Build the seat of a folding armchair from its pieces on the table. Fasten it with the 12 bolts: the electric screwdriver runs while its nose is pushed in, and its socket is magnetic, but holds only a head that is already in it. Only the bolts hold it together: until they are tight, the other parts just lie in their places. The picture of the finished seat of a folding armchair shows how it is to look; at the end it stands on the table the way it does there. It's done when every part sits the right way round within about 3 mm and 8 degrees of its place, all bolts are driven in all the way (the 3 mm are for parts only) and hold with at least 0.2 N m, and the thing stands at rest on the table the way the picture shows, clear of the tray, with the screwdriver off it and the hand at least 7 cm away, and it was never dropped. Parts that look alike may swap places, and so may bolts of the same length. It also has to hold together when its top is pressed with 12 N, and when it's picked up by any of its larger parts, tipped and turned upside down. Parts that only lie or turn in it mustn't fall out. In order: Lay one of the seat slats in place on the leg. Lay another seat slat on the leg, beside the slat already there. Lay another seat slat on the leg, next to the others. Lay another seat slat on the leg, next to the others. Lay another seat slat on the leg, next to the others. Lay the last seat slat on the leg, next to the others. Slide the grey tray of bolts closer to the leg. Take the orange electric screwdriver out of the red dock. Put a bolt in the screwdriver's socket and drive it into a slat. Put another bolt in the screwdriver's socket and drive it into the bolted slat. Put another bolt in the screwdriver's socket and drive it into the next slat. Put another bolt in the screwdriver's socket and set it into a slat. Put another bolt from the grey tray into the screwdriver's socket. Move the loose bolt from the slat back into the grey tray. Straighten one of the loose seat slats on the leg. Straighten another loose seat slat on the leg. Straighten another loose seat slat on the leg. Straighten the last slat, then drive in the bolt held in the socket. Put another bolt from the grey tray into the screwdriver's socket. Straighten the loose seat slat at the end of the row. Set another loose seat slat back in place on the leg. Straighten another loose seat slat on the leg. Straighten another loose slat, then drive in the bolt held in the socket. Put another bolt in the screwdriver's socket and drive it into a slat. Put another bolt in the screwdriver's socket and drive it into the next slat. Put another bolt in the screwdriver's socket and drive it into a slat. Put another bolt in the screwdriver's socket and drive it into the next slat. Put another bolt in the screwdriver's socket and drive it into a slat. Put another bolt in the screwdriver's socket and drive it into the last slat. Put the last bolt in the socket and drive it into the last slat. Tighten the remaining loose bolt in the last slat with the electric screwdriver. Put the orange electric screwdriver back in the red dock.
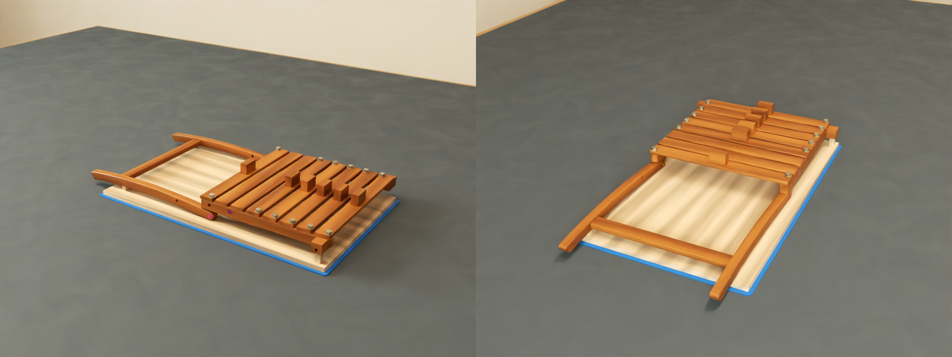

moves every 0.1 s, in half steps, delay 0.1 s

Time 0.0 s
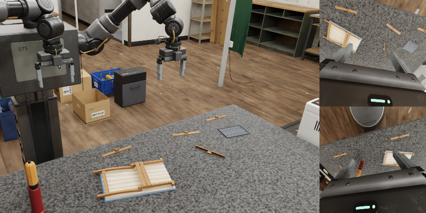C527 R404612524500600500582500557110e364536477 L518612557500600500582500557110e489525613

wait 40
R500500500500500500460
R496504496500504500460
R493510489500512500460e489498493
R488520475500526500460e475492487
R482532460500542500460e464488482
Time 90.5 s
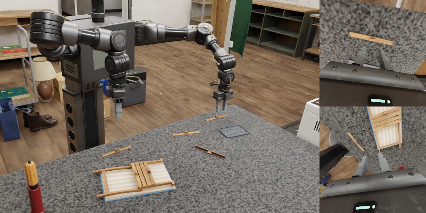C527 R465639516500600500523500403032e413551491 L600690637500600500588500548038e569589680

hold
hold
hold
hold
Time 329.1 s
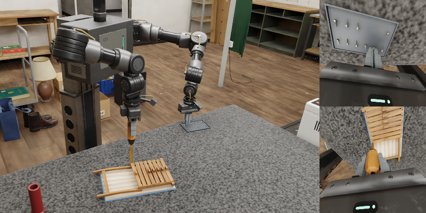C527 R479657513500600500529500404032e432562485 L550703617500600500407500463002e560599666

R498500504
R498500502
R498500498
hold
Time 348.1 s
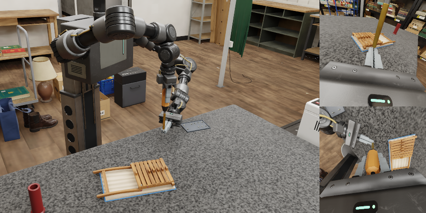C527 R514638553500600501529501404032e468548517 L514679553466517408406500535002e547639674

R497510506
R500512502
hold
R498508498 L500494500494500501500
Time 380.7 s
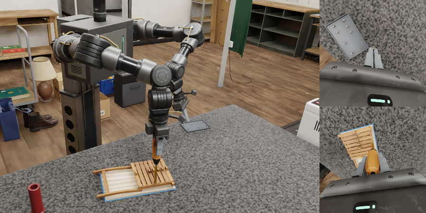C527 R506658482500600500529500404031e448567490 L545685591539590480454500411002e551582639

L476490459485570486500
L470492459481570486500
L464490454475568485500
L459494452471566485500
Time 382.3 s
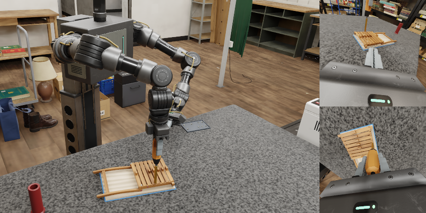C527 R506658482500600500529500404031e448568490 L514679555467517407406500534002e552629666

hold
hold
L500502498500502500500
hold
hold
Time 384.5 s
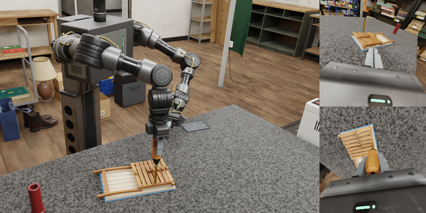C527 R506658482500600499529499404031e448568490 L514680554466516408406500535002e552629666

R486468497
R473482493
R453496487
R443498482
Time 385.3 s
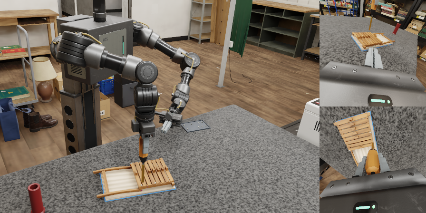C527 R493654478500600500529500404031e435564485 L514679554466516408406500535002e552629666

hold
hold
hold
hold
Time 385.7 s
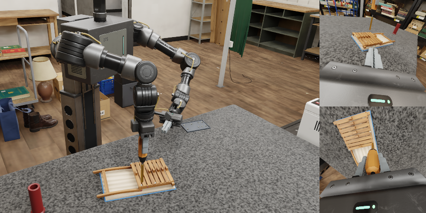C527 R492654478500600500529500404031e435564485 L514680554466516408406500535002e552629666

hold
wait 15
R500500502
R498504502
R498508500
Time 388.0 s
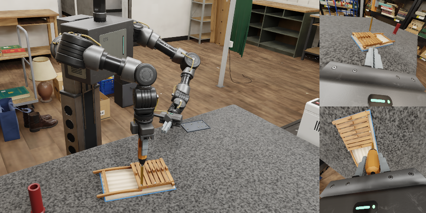C527 R492656478500600500529500404031e435566484 L514680554466516408406500535002e552629666

R498506502
R498506502
R498506502
R500508500
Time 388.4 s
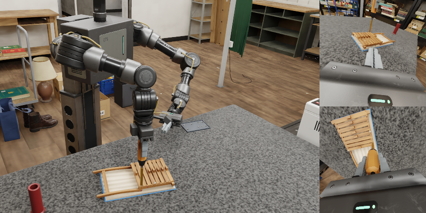C527 R492658478500600500529500404031e435567484 L514680554466516408406500535002e552629666

R500508500
R500510500
hold
R500508500
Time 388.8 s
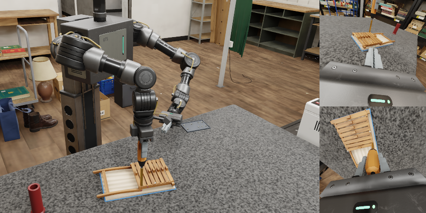C527 R492659478500600500529500404031e435567484 L514680554466516407406500535002e552629666

hold
hold
R500508502
hold
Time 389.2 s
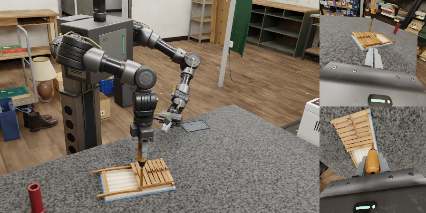C527 R492659478500600500529500404031e435567484 L514680554466516408406500535002e552629666

hold
hold
R498508500
hold
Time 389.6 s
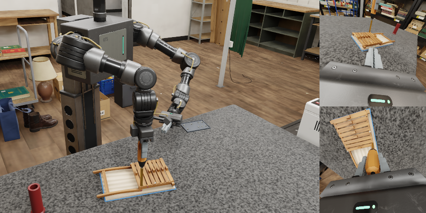C527 R492659478500600499529499404031e435568484 L514680554466516408406500535002e552629666

hold
R500506498
hold
hold
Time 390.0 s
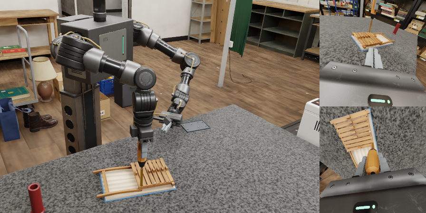C527 R492659478500600500529500404031e435568484 L514679554466516408406500535002e552629666

hold
R498508500
hold
hold
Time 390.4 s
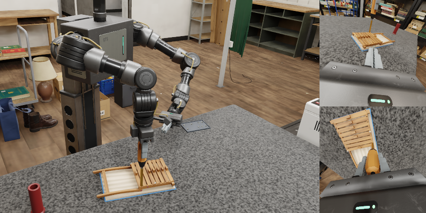C527 R492659478500600500530500404031e435568484 L514679554466516407406500535002e552629666

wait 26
R500506500
R500490498
R500470498
R500462502
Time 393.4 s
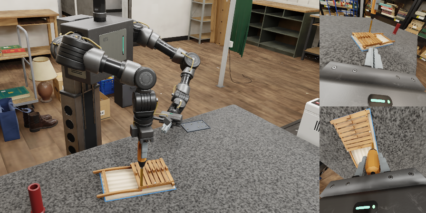C527 R492658478500600500530500404031e435567484 L514680554466516408406500535002e552629666

R501456508
R504448521
R511430529e502454516
R512422541
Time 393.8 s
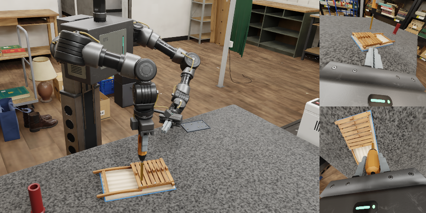C527 R493649480500600500530500404031e434560486 L514679554466516408406500535002e552629666

R511420553e506442525
R515434568e513444529
R524452581
R529476591
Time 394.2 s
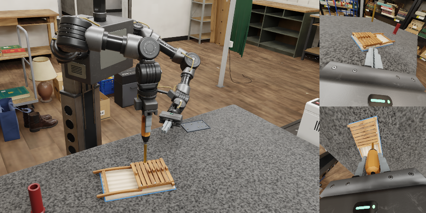C527 R495636490500600500529500404031e435552490 L514680554466516408406500535002e552629666

R531490596e538484526
R530500600
R530500602
R528500603
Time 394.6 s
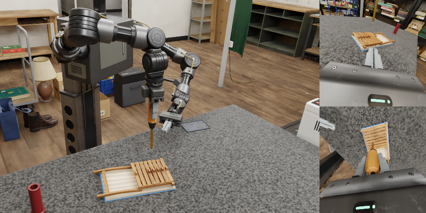C527 R502633511500600500529500404031e445548497 L514680554466516408406500535002e552629666

R528494599
R529494595
R531496596e554490548
R531498594
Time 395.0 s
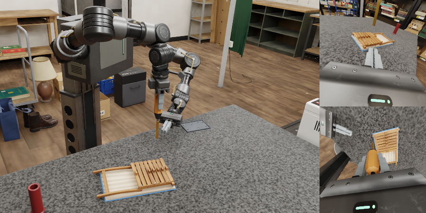C527 R507633528500600499529499404031e453547502 L514680554466516408406500535002e552629666

R531498592
R526500581
R519504568
R511506549
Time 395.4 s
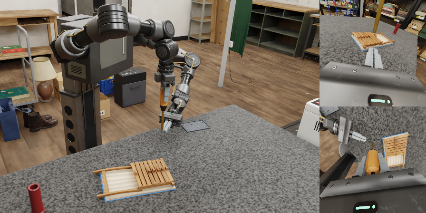C527 R513633548500600499529499404031e465547515 L514680554466516408406500535002e552629666

R507506535
R504502521
hold
hold
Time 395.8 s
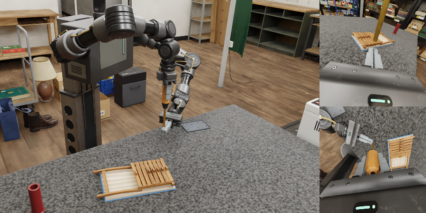C527 R514634554500600500529500404031e468547517 L514680554466516408406500535002e552629666

hold
hold
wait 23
R500502502
R500508504
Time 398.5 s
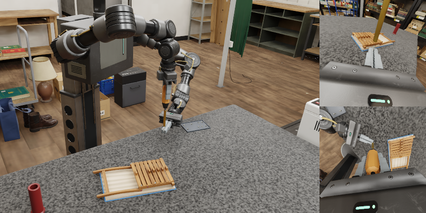C527 R514635554500600500529500404031e468547517 L514680554466516408406500535002e552629666

R500510502
R500510500
R500508498
R498506500
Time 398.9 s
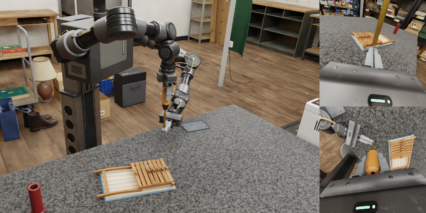C527 R515637554500600500529500404031e469549517 L514680554466516408406500535002e552629666

R498502502
R497500506
R496500504
R494500499
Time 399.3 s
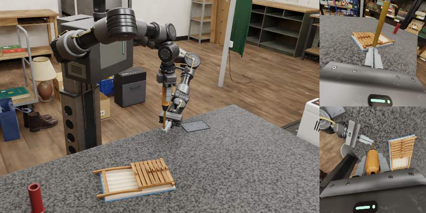C527 R514638555500600500529500404031e469549517 L514680554466516408406500535002e552629666

R498500496
R503500494
R504500500
R501500506
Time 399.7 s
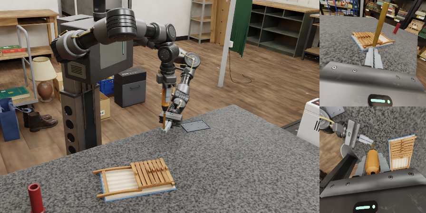C527 R514638554500600500529500404031e469550517 L514680554466517408406500535002e552629666

R497500506
R494500501
R496500498
R502500496
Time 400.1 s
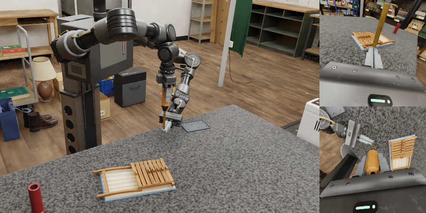C527 R514638555501600500529500404031e469550516 L514680554466517408406500535002e552629666

R504502500
R501502506
L500496502
R498500500
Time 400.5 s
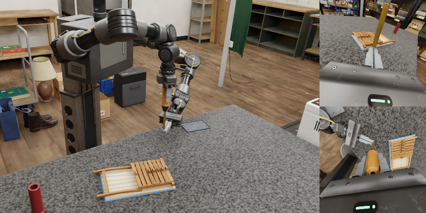C527 R514638555500600499529499404031e470550517 L514680554466517408406500535002e552629666

R499502494
R501502490
R503502492
R503502494
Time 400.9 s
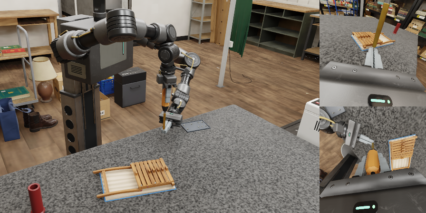C527 R514638554500600501530501404031e469550516 L514680554466517408406500535002e552629666

hold
hold
hold
hold
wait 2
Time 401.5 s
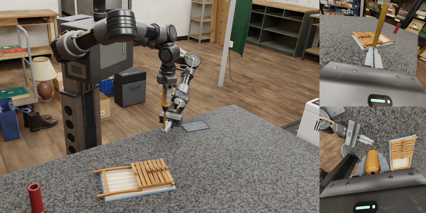C527 R515638554500600501530501404031e469550516 L514680554466517408406500535002e552629666

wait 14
R498502500
R498502504
R498506504
R500510504
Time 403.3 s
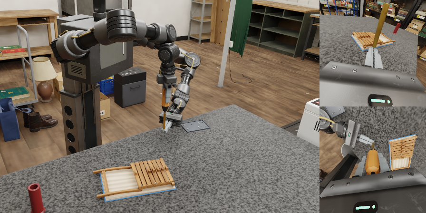C527 R514638555500600500530500404031e469550517 L514680554466517408406500535002e552629666

R500510502
R498508500e502498502 L500496500498500502500
L498494498492500503500
L498492496483500506500
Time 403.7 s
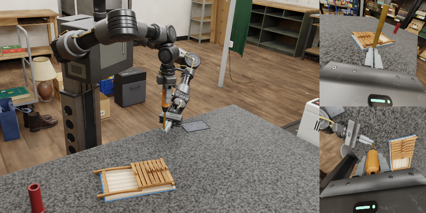C527 R514639555500600500530500404031e470550517 L514680554465515407406500535002e551630666

L498490496477500508505
L498490498477498508500
L498492500481498506505
hold
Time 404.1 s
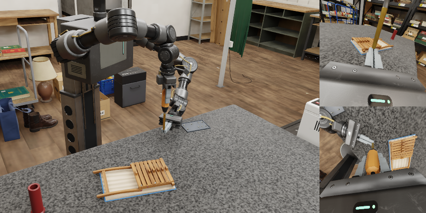C527 R514639555500600499530500404031e470550517 L514679554465503406406500535002e548636667

R498502500 L498494498
R498496500
hold
R500498500
